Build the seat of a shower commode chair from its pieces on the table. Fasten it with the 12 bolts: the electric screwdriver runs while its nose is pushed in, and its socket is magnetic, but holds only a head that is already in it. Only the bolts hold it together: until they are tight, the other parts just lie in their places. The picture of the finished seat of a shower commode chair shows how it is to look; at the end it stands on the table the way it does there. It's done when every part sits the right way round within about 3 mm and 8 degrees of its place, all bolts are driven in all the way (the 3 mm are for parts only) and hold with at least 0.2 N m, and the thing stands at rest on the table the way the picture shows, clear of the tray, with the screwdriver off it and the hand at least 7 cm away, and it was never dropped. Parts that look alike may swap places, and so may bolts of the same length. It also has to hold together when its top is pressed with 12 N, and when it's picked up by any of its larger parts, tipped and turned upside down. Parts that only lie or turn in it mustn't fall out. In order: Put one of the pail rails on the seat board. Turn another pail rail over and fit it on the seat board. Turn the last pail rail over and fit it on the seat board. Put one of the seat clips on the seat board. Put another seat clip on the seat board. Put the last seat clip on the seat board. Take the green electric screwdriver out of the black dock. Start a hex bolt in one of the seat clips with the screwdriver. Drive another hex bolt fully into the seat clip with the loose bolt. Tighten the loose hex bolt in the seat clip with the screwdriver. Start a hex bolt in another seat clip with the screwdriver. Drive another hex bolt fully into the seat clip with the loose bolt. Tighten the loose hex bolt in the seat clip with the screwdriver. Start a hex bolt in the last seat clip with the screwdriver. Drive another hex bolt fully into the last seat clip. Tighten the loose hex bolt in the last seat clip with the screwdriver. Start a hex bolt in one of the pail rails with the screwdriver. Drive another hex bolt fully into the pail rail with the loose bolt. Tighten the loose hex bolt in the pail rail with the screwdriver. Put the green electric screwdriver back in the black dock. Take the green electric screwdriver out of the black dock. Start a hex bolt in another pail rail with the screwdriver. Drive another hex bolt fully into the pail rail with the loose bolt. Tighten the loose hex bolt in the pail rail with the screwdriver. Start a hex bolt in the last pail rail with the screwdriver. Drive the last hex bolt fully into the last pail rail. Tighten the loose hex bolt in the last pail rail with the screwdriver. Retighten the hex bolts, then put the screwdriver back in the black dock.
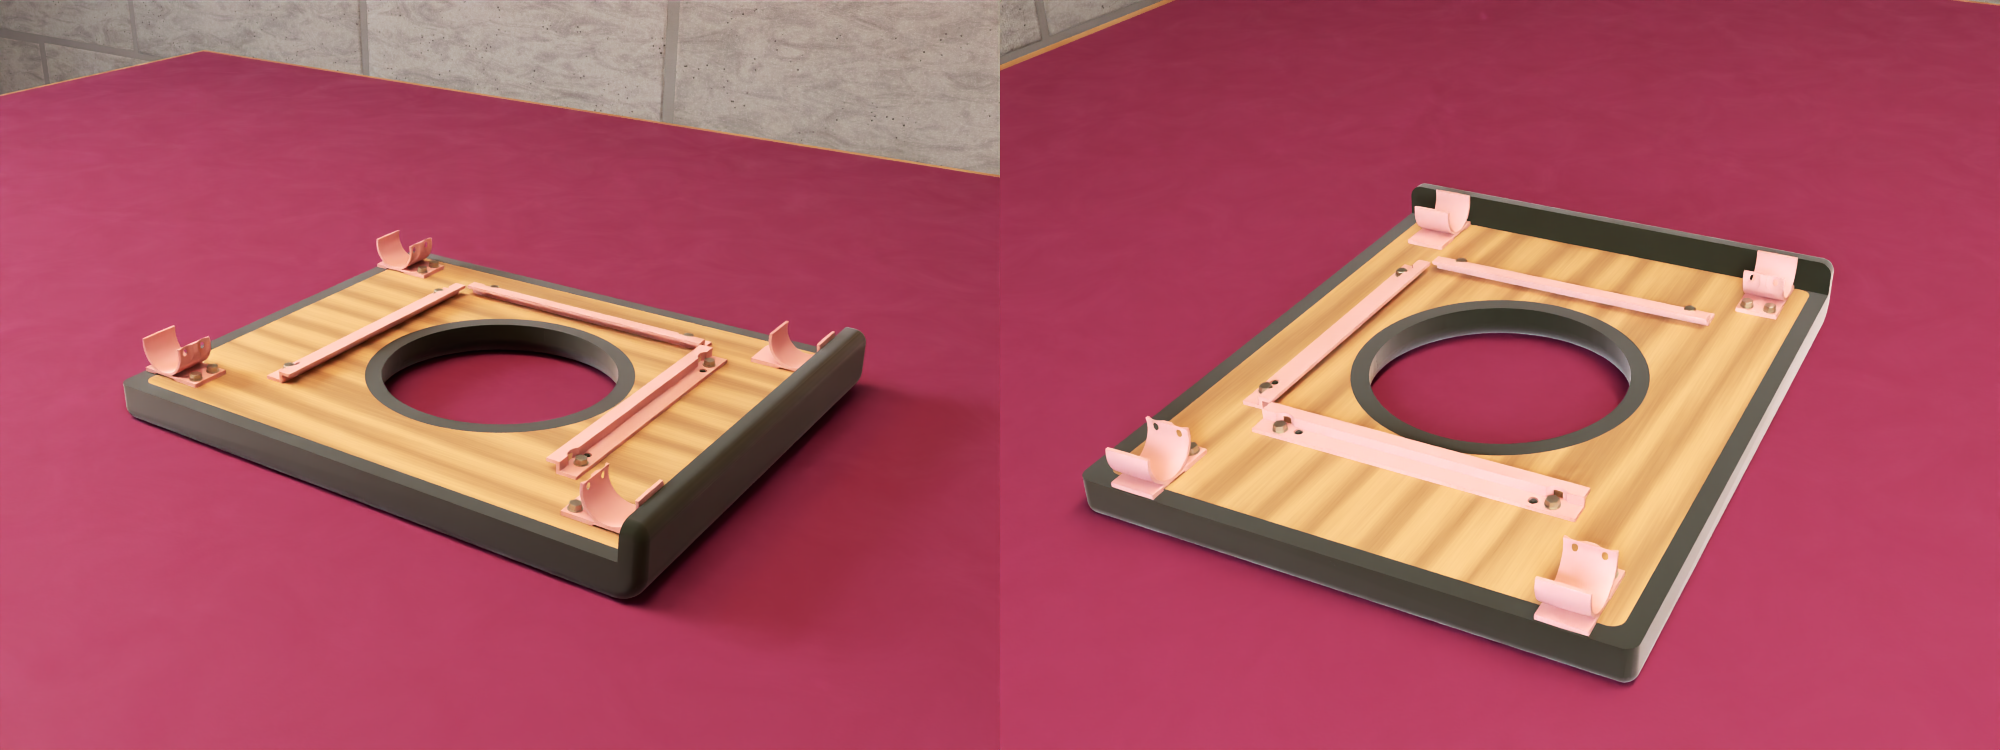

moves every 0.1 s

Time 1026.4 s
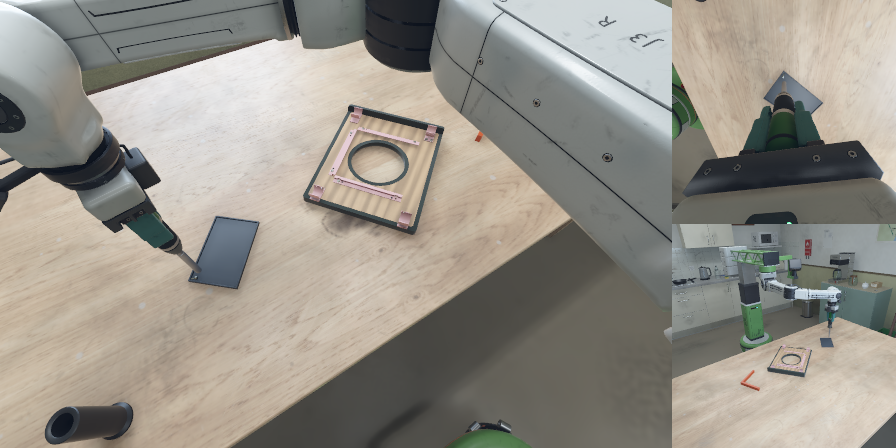C559 R436592304499600499436500577031e517525320 E469559

R504495503
hold
hold
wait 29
R502499500499500501500
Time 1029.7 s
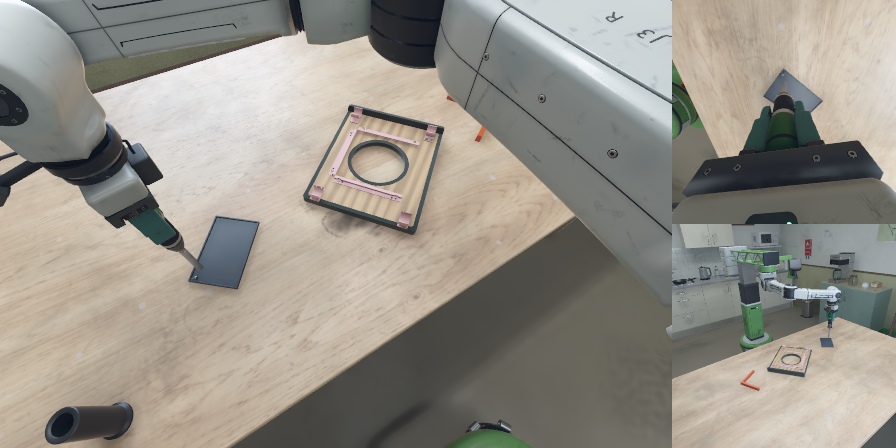C559 R438593304499600499437500577031e519527320 E469559

R507500500499500505500
R515502501498499512500
R527506503497498521500
R536511504495498528500
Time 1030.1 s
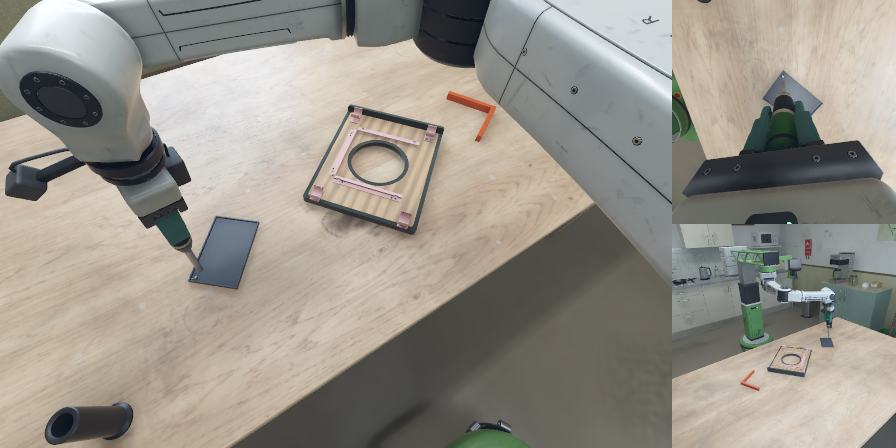C559 R444595305482598497436491576031e535530325 E469559

R540516504495497532500
R540521502495497534500e606556489
R538526500495497534500
R534529499496497534500
